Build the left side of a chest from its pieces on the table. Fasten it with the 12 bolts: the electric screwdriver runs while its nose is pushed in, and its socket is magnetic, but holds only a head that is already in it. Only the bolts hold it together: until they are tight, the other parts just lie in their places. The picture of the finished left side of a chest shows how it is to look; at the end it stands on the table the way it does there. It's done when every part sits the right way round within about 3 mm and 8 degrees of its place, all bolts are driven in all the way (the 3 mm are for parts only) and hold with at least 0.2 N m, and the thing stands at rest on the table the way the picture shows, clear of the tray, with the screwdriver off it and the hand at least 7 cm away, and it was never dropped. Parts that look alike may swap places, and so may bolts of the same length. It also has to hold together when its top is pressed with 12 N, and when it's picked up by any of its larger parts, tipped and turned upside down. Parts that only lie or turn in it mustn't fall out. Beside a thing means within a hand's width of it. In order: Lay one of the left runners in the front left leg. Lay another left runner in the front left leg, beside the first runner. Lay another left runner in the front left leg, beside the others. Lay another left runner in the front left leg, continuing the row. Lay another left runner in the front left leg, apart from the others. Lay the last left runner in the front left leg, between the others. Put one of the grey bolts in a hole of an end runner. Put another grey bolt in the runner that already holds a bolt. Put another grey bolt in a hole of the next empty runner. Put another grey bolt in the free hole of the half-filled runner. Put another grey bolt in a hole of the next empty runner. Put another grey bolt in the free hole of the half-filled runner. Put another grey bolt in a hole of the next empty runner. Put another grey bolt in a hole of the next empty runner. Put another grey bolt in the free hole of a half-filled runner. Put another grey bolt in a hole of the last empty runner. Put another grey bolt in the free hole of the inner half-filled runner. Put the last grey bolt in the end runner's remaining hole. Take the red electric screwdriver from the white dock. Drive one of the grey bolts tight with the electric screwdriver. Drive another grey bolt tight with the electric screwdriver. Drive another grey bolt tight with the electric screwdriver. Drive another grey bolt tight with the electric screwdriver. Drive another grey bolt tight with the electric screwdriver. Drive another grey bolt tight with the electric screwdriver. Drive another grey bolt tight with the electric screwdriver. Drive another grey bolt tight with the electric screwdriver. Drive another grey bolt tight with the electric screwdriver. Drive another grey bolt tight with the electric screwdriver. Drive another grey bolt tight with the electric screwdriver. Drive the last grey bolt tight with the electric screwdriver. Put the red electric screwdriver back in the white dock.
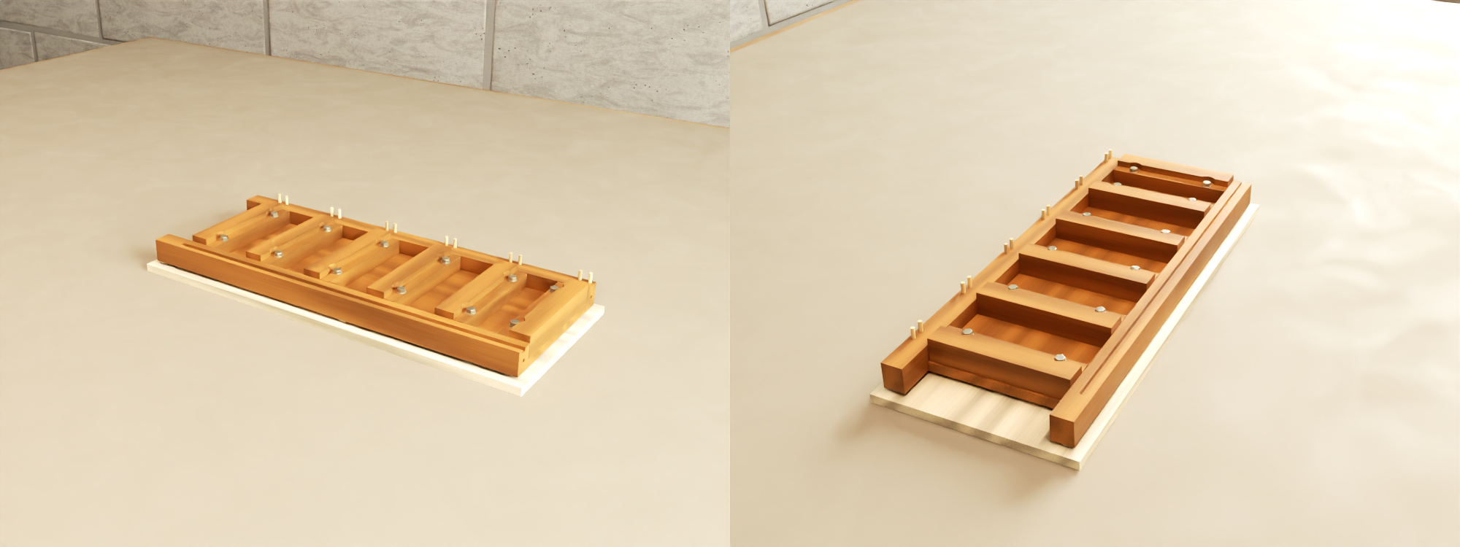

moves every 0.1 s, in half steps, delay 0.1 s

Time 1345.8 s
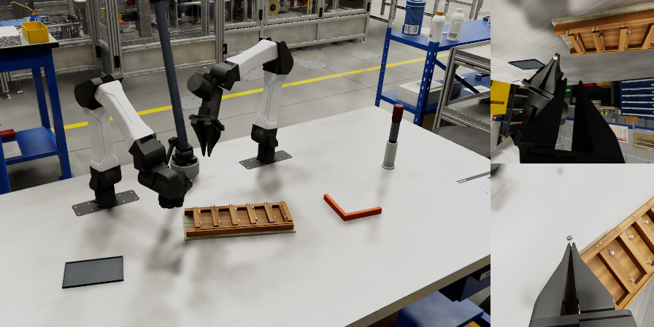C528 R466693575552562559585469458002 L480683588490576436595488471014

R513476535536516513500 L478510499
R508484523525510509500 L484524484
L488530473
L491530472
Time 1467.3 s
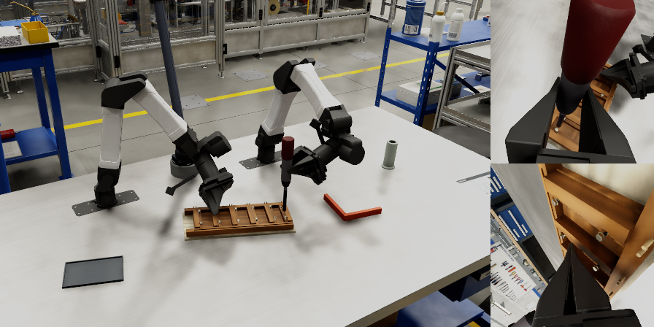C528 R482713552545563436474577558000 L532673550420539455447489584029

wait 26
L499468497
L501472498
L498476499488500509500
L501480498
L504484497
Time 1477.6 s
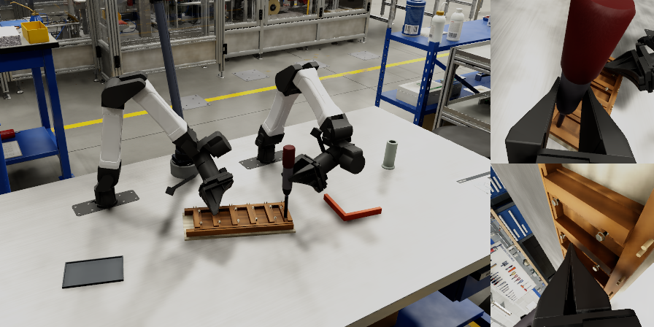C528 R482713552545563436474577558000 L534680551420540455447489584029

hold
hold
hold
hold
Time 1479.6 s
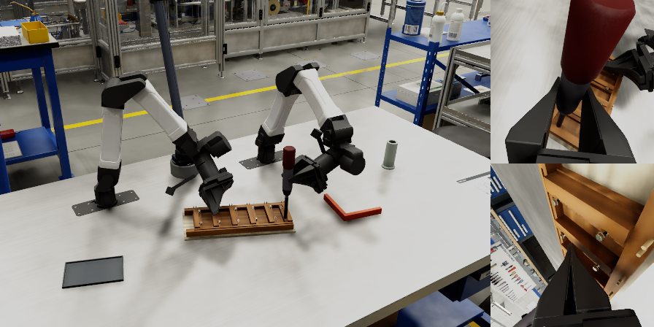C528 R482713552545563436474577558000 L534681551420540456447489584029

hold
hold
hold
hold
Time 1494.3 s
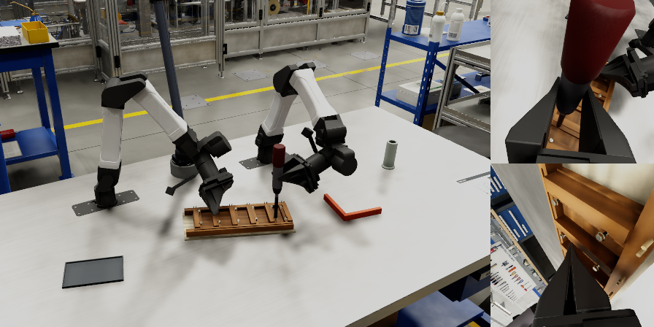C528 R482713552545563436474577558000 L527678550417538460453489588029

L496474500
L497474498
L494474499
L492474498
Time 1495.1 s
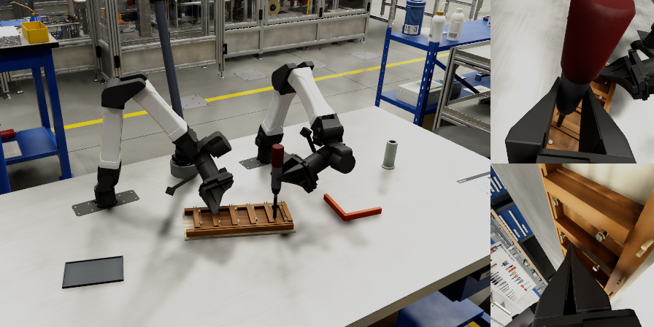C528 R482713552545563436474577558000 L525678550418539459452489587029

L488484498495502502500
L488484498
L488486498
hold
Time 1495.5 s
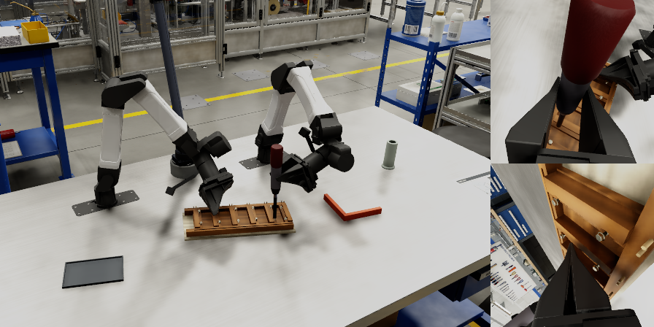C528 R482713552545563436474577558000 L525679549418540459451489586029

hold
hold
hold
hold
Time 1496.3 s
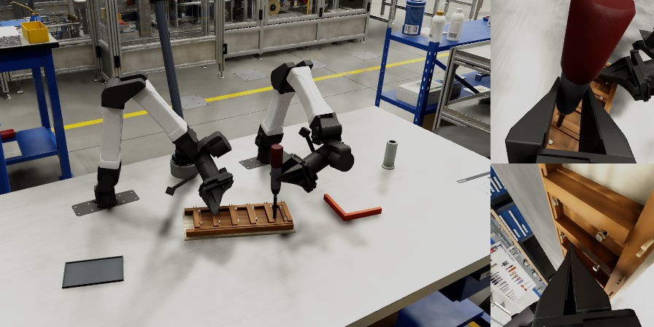C528 R482713552545563436474577558000 L525679549418540459451489586029

hold
hold
hold
hold
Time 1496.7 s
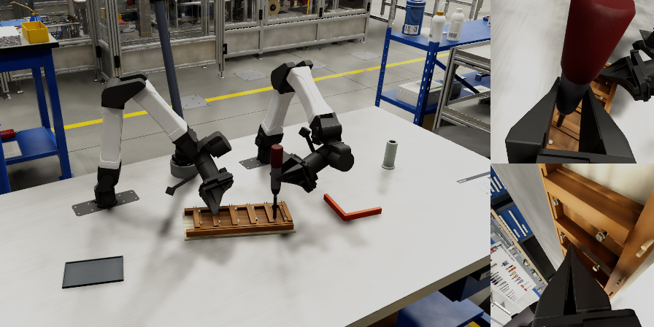C528 R482713552545563436474577558000 L525679549418540459451489586029

hold
hold
hold
hold
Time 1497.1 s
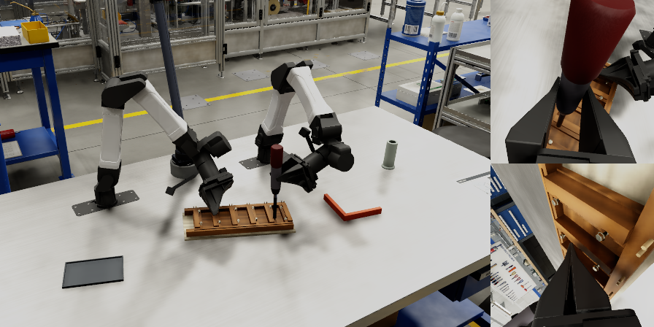C528 R482713552545563436474577558000 L525679549418540459451489586029

hold
hold
hold
hold
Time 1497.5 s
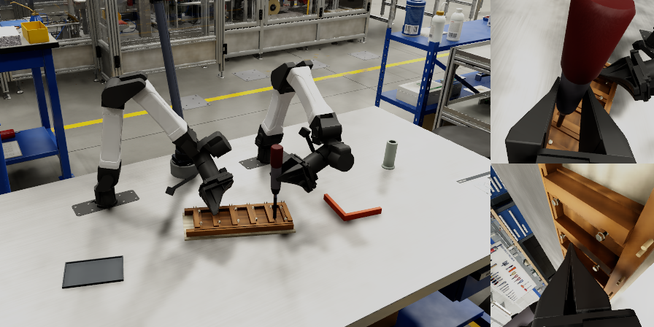C528 R482713552545563436474577558000 L525679549418540459451489586029

hold
hold
hold
hold
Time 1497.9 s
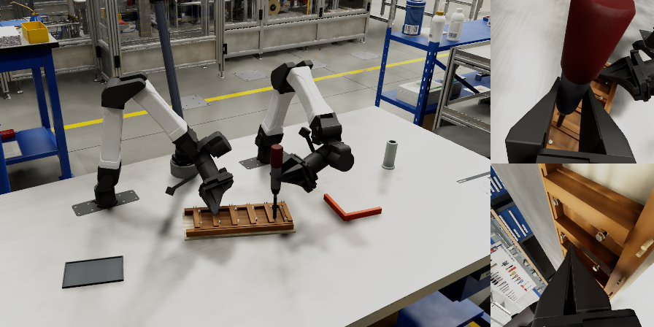C528 R482713552545563436474577558000 L525679549418540459451489586029

hold
hold
hold
hold
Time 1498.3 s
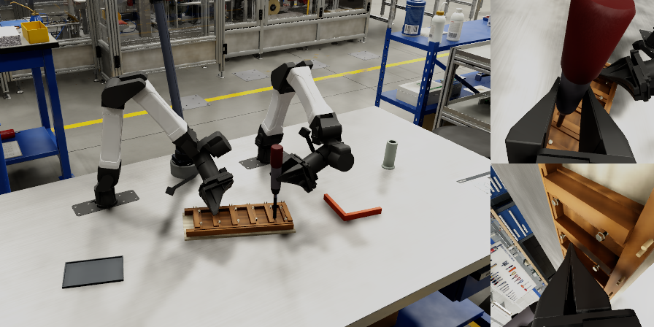C528 R482713552545563436474577558000 L525679549418540459451489586029

hold
hold
hold
hold
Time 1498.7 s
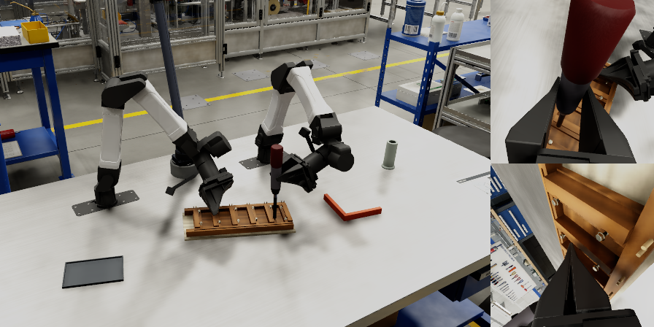C528 R482713552545563436474577558000 L525679549418540459451489586029

L497488498495502504500
L503494499496502503500
L507504499499502502500
L506516501502502501500
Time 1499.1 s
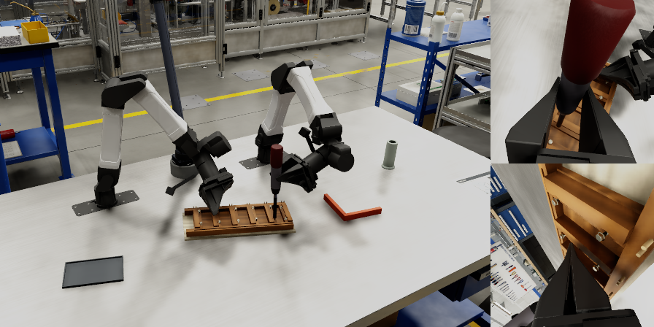C528 R482713552545563436474577558000 L525679550418541459451489587029

L508530502504502497500
L508546502508500493500
L508562502513500489500
L509578505516500484500
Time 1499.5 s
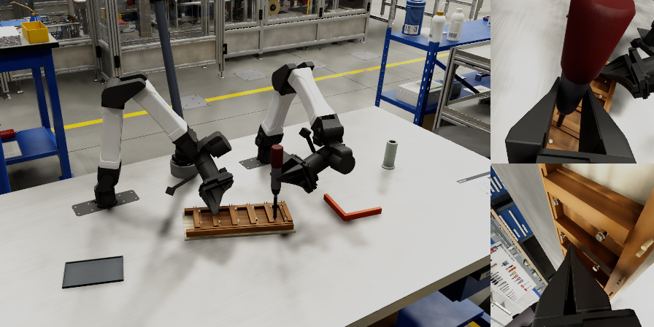C528 R482713552545563436474577558000 L526679550418540460452489587029

L511592509520500481500
L514604512522500478500
L511612513524500477500
L511620513526502474500
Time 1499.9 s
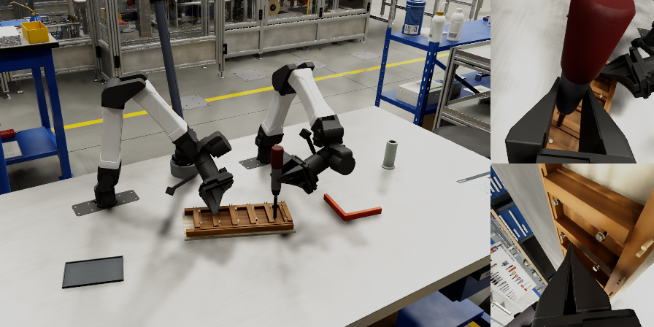C528 R482713552545563436474577558000 L526680550418540460452489587029

hold
L513622514527502472500
hold
hold
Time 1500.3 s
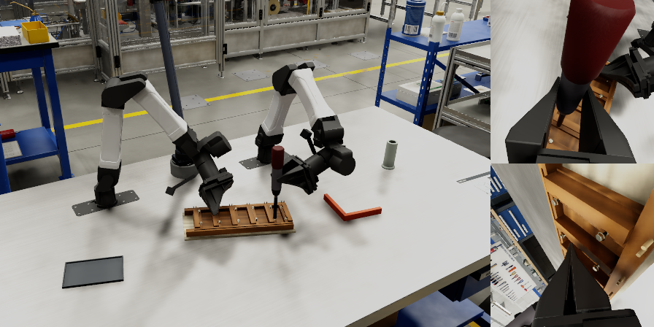C528 R482713552545563436474577558000 L526680550418540460452489587029

hold
hold
hold
hold
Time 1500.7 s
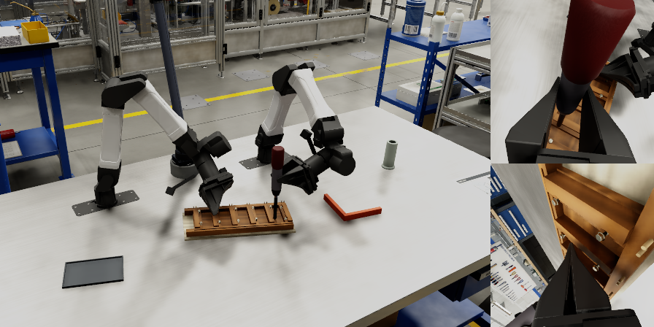C528 R482713552545563436474577558000 L526680550418540460452489587029

hold
hold
hold
hold
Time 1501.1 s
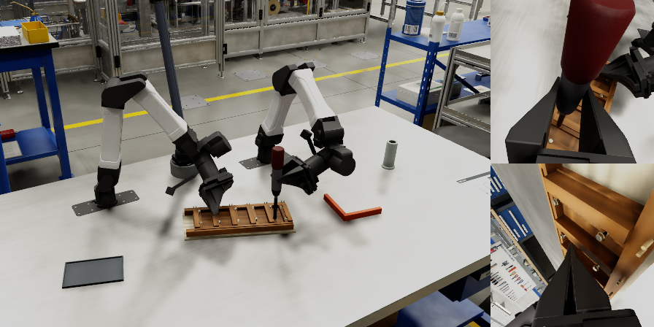C528 R482713552545563436474577558000 L526681550418540460452489587029

hold
hold
hold
hold
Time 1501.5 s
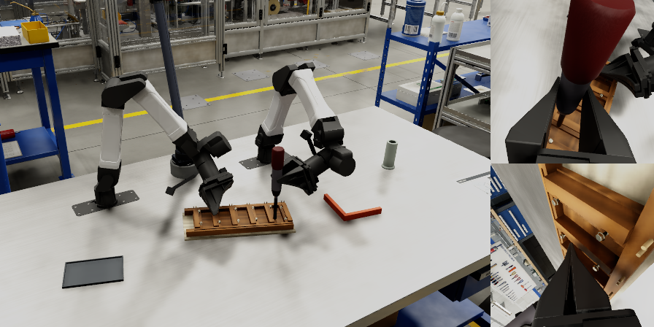C528 R482713552545563436474577558000 L526681550418540460452489587029

hold
hold
hold
hold
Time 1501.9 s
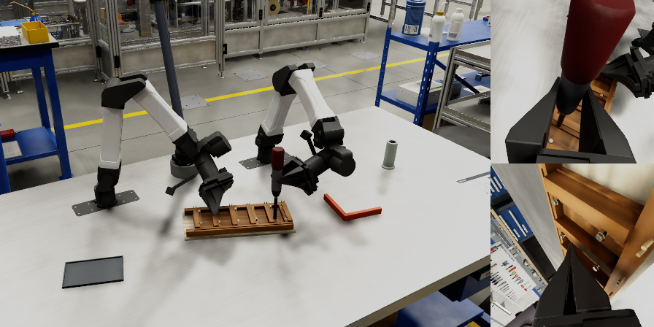C528 R482713552545563436474577558000 L526681550418540460452489587029

hold
hold
hold
hold
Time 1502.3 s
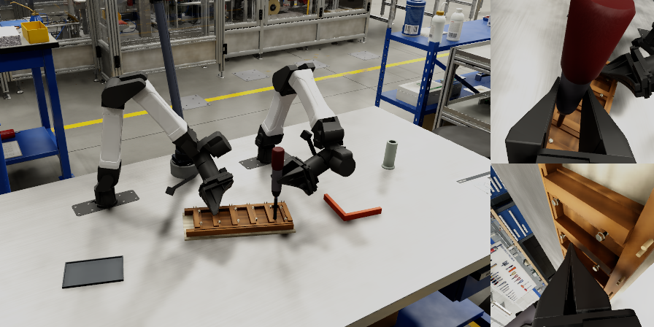C528 R482713552545563436474577558000 L526681550418540460452489587029

hold
hold
hold
hold
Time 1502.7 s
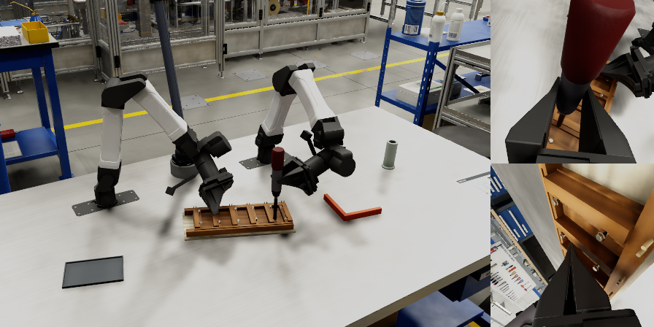C528 R482713552545563436474577558000 L526681550418540460452488587029

hold
hold
hold
hold
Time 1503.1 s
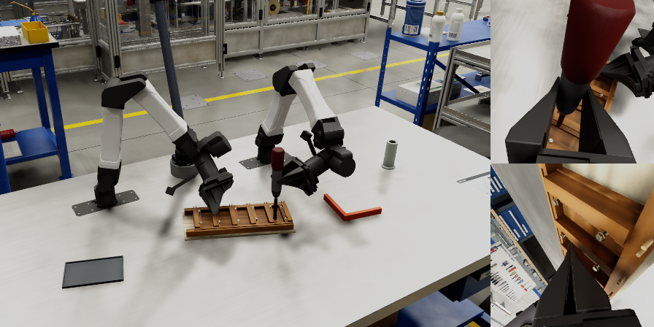C528 R482713552545563436474577558000 L526681550418540460452488587029

hold
hold
hold
hold
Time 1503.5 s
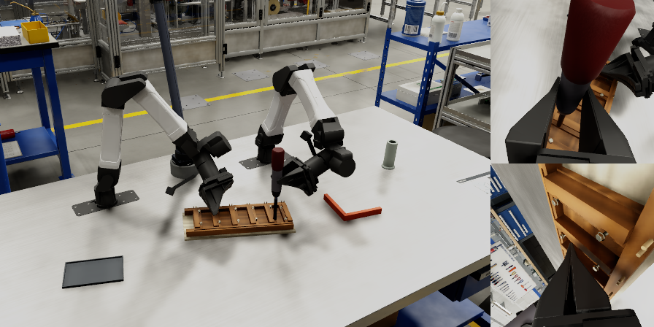C528 R482713552545563436474577558000 L526681550418540460452488587029

hold
hold
hold
hold
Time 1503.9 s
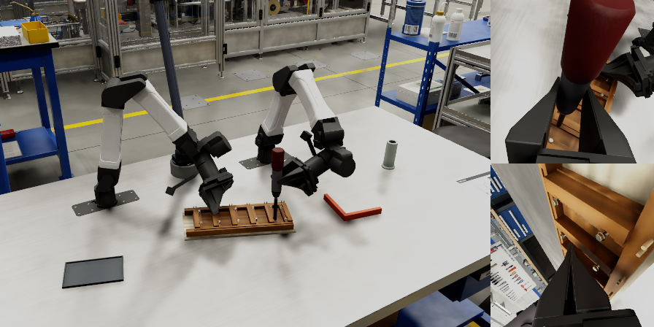C528 R482713552545563436474577558000 L526681550418540460452488587029

hold
hold
hold
hold
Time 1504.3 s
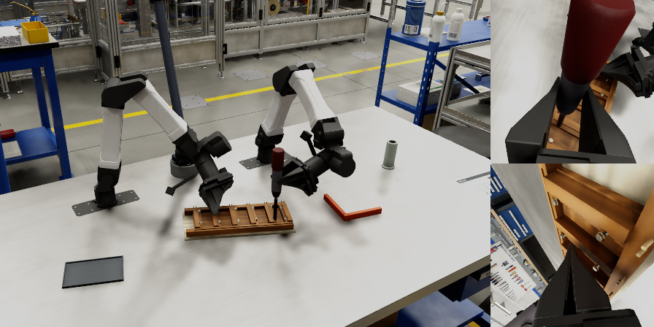C528 R482713552545563436474577558000 L526681550418540460452488587029

hold
hold
hold
hold
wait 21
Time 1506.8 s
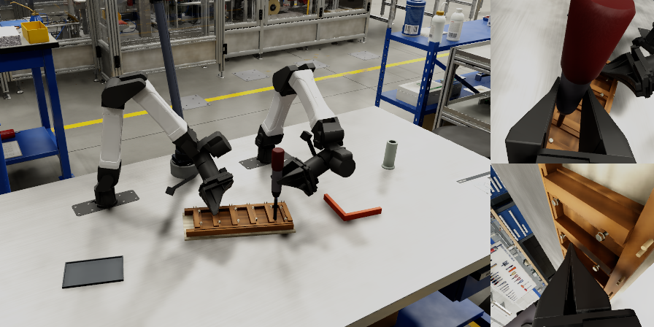C528 R482713552545563436474577558000 L526682550418540460452488587029

hold
hold
hold
hold
hold
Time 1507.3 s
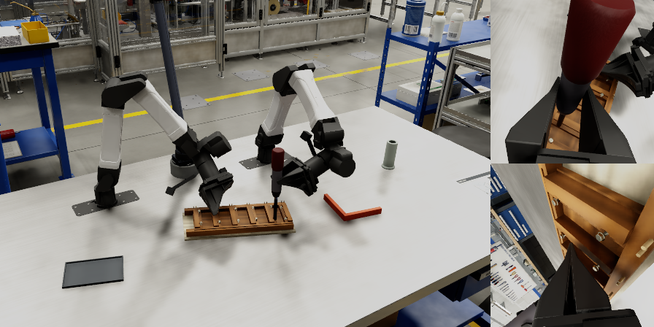C528 R482713552545563436474577558000 L526682550418540460452488587029

hold
hold
hold
hold
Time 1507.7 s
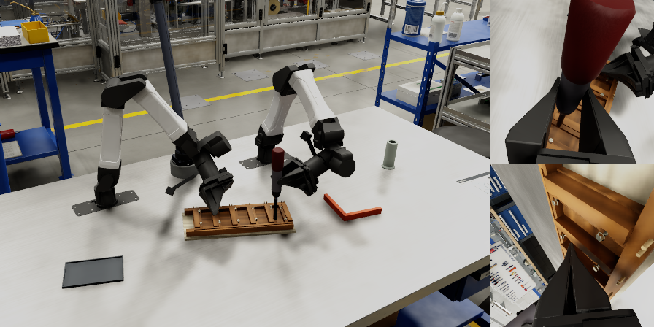C528 R482713552545563436474577558000 L526682550418540460452488587029

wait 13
L510610515
L511606513
L511600513524502474500
L508584509520502477500
L505568507515502481500
L507552504511500485500
L506534501506500490500
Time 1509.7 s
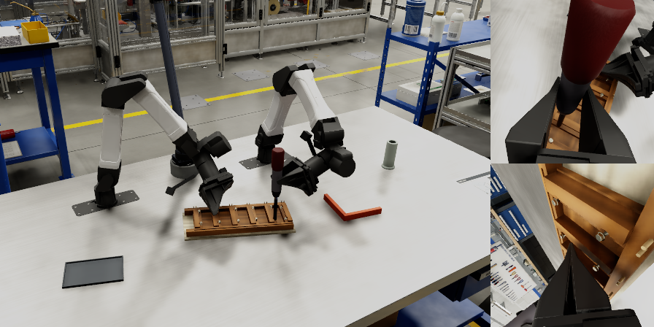C528 R482713552545563436474577558000 L526681550418540460452488587029

L500518500501502494500
L500502500497502496500
L497488498493502501500
L495474497490500506500
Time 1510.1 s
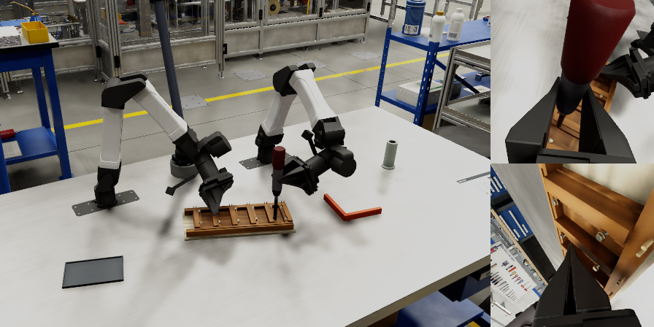C528 R482713552545563436474577558000 L526680550417538459452489587029

L499458497486500508500
L497444498482502511500
L492432498479502513500
L492420498479502518500
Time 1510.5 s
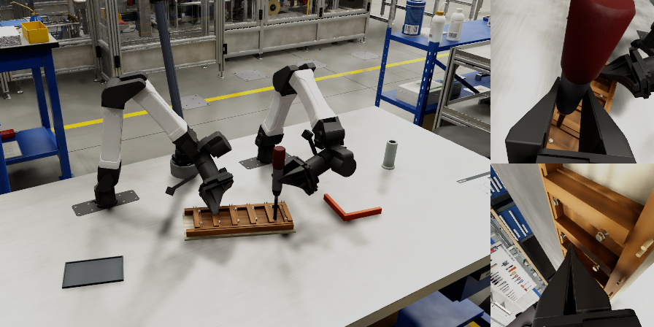C528 R482713552545563436474577558000 L526680550417537459452489587029

L494406499475502520500
L494394499471502523500
L494392499
L495412502
